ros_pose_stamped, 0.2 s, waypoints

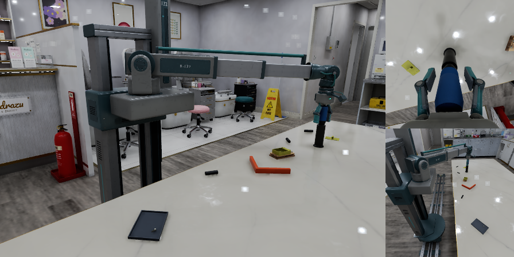R 584 666 135, 0 1 -100, -33 -94 -1, 64. Base. Camera 1033 -630 425, -70 66 -27, 69 73 0
pose: {position: {x: 0.5838, y: 0.6662, z: 0.1353}, orientation: {x: -0.986, y: 0.170, z: 0.000, w: 0.003}}
gripper: {position: 0.0639}
base: {forward: 0.0000, left: 0.0000, turn_left: 0.000}

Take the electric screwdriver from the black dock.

pose: {position: {x: 0.5837, y: 0.6661, z: 0.1333}, orientation: {x: -0.986, y: 0.170, z: 0.000, w: 0.003}}
gripper: {position: 0.0239}
